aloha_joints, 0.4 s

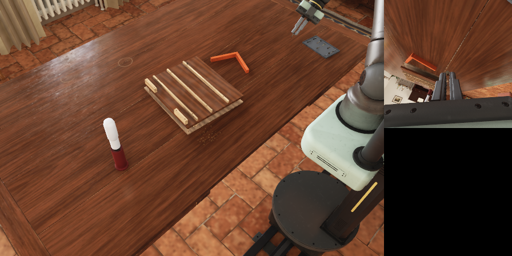R joints 57 53 21 83 20 77 14, 490 -258 111, 6 72 -69, -89 -28 -37, 6. Torso joints 489. Base. Camera -113 934 963, 47 -43 -77, -68 -73 0
[0.995, 0.930, 0.366, 1.440, 0.355, 1.338, 0.246, 0.05, 0.489, 0.000, 0.000, 0.000]

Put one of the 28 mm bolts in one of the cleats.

[0.951, 0.880, 0.474, 1.565, 0.359, 1.184, 0.039, 0.00, 0.489, 0.000, 0.000, 0.000]
